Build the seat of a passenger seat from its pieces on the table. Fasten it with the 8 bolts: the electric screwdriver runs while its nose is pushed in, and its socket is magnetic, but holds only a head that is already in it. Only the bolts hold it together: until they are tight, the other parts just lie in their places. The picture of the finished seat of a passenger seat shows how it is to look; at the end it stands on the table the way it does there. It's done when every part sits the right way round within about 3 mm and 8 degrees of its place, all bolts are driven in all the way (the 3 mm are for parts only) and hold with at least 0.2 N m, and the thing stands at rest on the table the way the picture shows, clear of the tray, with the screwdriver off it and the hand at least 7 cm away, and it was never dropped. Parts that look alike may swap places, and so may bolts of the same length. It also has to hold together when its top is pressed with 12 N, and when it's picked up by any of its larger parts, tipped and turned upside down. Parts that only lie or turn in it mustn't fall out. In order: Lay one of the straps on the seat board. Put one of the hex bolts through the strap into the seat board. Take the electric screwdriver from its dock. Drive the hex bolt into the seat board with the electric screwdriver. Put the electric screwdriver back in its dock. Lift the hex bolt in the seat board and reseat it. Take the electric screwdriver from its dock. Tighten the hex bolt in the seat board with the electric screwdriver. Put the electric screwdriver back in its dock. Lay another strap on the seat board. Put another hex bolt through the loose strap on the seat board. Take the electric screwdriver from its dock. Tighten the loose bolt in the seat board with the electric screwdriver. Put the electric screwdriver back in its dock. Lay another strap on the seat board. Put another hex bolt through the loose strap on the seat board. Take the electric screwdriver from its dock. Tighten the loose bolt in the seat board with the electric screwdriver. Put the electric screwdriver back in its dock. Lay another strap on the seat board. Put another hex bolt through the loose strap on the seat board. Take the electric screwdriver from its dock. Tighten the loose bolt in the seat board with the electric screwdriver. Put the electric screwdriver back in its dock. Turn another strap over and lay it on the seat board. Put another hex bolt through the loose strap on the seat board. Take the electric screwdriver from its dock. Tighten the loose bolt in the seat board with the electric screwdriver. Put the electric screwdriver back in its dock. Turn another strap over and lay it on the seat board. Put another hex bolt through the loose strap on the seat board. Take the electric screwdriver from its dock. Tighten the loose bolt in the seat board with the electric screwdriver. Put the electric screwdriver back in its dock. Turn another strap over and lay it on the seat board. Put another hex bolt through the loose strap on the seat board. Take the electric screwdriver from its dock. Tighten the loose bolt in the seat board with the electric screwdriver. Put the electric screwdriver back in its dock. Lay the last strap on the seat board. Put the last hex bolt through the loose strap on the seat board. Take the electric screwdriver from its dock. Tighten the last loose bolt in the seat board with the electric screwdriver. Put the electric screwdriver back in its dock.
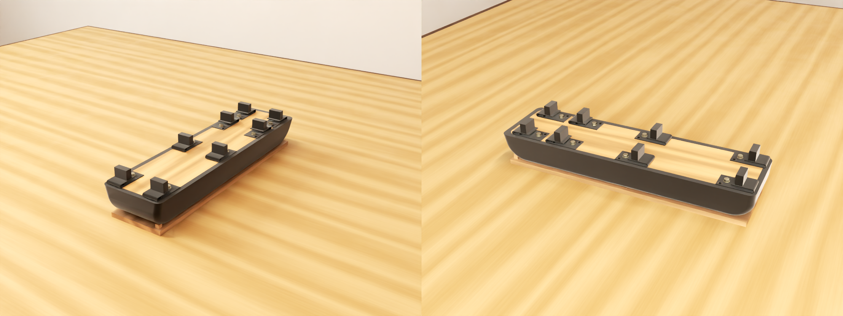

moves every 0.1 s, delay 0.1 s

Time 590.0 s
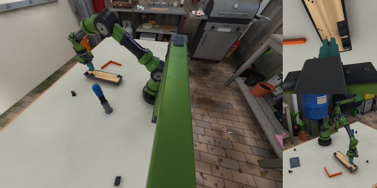C551 R403614407499600508453507412005e466528366

R496505503498503503500
hold
R500501500
hold
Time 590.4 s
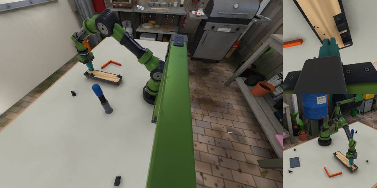C551 R401616408493600505447500415005e466529368

R500500500500500500500
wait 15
R500501500
R501504503
R502507506
R502508506
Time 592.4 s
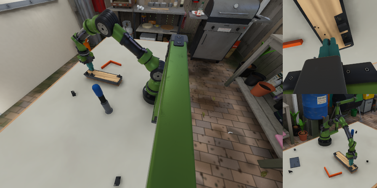C551 R401617409493600505447500415005e466529368

R502508504
R501506502
R500504501
R500502500
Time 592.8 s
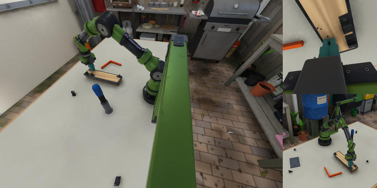C551 R402620411493600505447500415005e465531370

hold
hold
hold
hold
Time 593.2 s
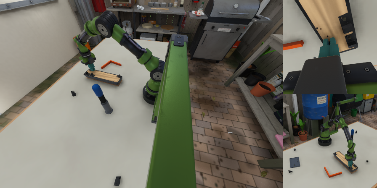C551 R402620411493600505447500415005e465531370

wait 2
R501501500
R501499500
hold
R501498501
R501499502
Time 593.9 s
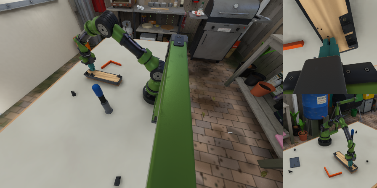C551 R402619411493600505447500415005e465530370

R501500502
R500501501
R500502500
R500502500
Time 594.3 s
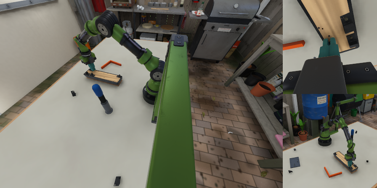C551 R402620411493600505447500415005e465530370

R500502500
hold
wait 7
R500501500
R499502500
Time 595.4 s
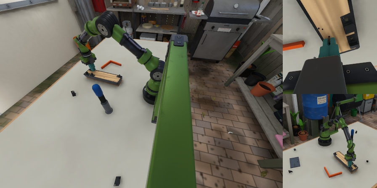C551 R402620411493600505447500415005e465531370

R499502500
R500501501
R500501501
R500501500
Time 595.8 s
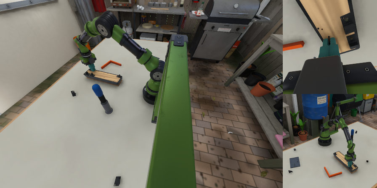C551 R402621411493600505447500415005e465531370

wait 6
R500500500
R500499500
R501499500
hold
R500500500
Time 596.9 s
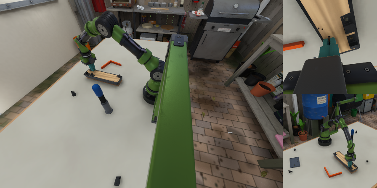C551 R402620411493600505447500415005e465531370

R500501500
R500502500
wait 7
R500501499
R500500499
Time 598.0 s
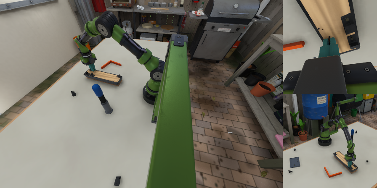C551 R402621411493600505447500415005e465531370

R500499499
R499498500
R499498501
R500500501
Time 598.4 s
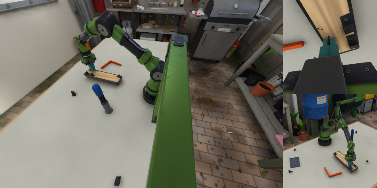C551 R402620411493600505447500415005e465531370

hold
R500502500
hold
hold
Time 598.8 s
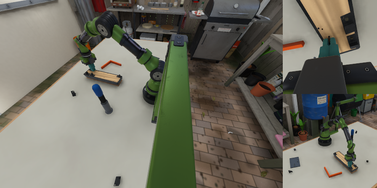C551 R402621411493600505447500415005e465531370

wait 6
R500499500
hold
R500498500
hold
R500500499
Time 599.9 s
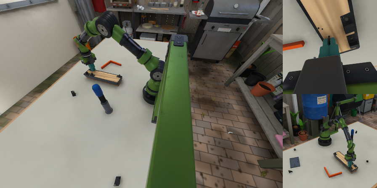C551 R402620411493600505447500415005e465531370

R500501499
R500502499
R501502500
hold
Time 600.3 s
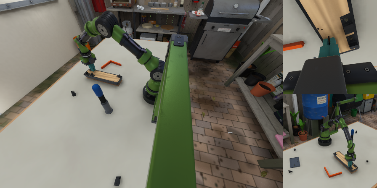C551 R402621411493600505447500415005e465531370

R500501500
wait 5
R500500500500500500514
R500500500500500500508
hold
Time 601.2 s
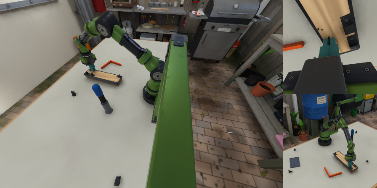C551 R402621411493600505447500415006e465531370

hold
R500500500
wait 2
R501497499
R502492499
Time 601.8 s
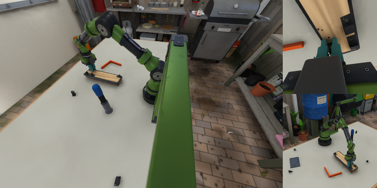C551 R402621411493600505447500415013e465531370

R503487497499500499500
R504485496
R505486496499500499500
R505489497499500498500
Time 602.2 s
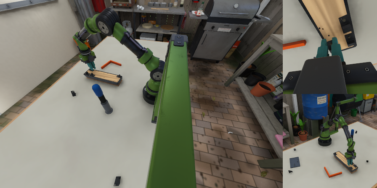C551 R404615410494600504447500415013e467528369

hold
hold
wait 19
R501500500500500500540
R502499500500498500540
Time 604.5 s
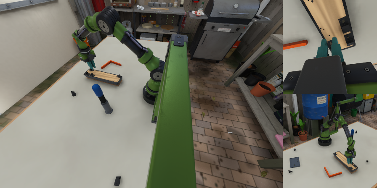C551 R405613409496600503447500415013e468527368

R503498499500495500540
R508497498500491500540
R513496496501486500536
R518493493501480500500
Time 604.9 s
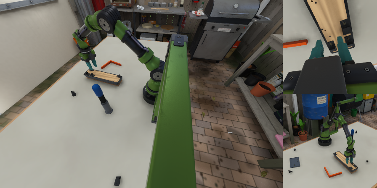C551 R407613409496600503453500412043e469525368

R523491491501475499500
R528490490501471499500
R530490488501468499500e529479501
R531491488501467499500
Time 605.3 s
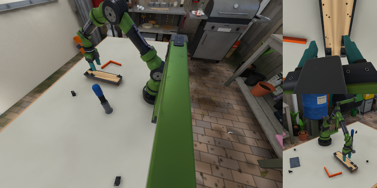C551 R416609405495600503488502401064e478517367

R531491488501467499500
R531491488501467499500
R530490487501467499500
R529490486501467498500
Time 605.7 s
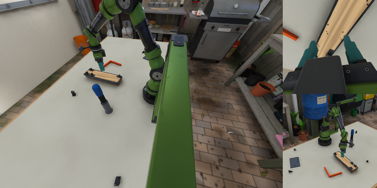C551 R430605400495600502537504407064e492509366

R528490486501467499500
R526490485501467499500
R523491484501467499500
R521491483501467499500
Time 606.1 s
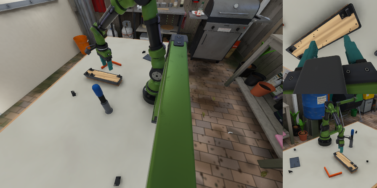C551 R442601393495600502577505437064e505504362

R521490482501467499500
R520490481501467499500
R519490479501467499500
R517490477501467499500
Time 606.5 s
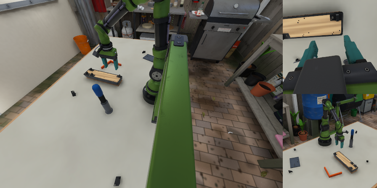C551 R451596385495600501598505482064e517502358

R516490476500467499500
R515492476500467500500
R514494475501467500500
R512495474501467500500
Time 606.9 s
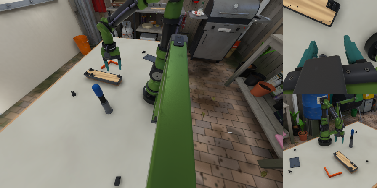C551 R458592375495600500595505531064e528501354

R511495473501467500500
R510495472501467500500
R509494471501467499500
R507493470501468500500
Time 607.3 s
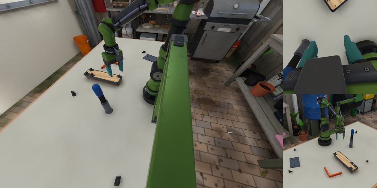C551 R463590363495600500568504573064e537502352

R506494469501468500500
R504495468501467500500
R502495468501467500500
R502495468501468500500
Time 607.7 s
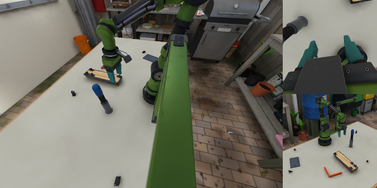C551 R466587348495600500518501598064e541503354

R502496469500468500500
R500498471500472501500
R496502473500477501500
R490506478500484500500
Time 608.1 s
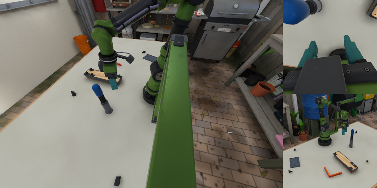C551 R466586336495600499478500597064e540503356

R485509484500491500500
R481511488500496500500
R478511488
R478509490
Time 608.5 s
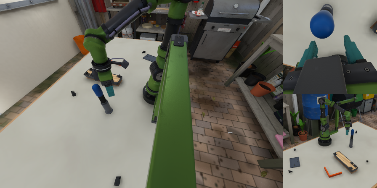C551 R460589328495600498462500592064e530502354

R479507492
R482505494
R487504495500500501460
R493502497500500501460
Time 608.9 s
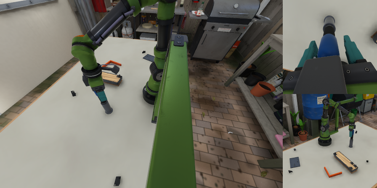C551 R451593325495600498461500592064e518502352

R498501499500500500460
hold
R500500500500500500460
R500500500500500500463
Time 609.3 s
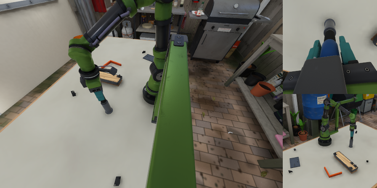C551 R449593324495600498462500592037e516502352

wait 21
R500499500
R500495500
R500490499
R499481499
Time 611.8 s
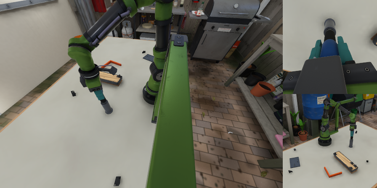C551 R449592324495600499462500592037e517502352

R499472499
R499466500
R499463500
R499462501
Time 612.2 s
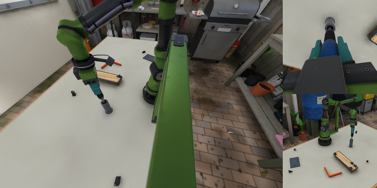C551 R449580324495600499461499592037e520501353

R498463501
R496469506
R492478513
R486488523
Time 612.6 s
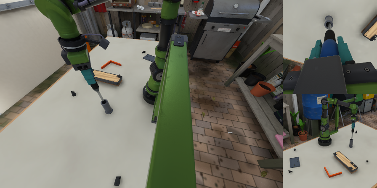C551 R448565326495600498462500592037e523501353

R481496532
R477501540
R475502544
R475502546
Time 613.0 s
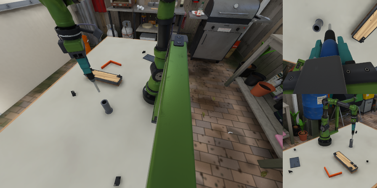C551 R439564341495600498462500592037e519501354

R475502546
R475503546
R476504545
R476504546
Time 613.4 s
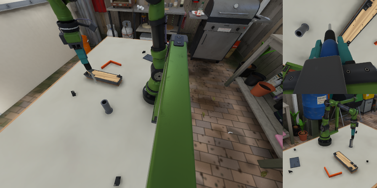C551 R428566361496600498462500592037e510503355

R476504547
R476505546
R476507545
R476508546
